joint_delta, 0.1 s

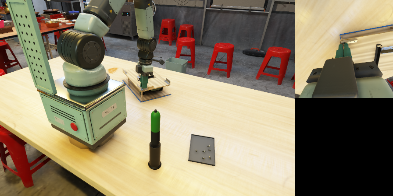R joints 6 42 4 127 0 15 -151, 353 -40 92, -8 5 -100, 54 84 0, 6. Camera -430 -567 579, 72 46 -51, 54 -84 -1

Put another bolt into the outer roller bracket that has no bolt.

R500508500498499493501494
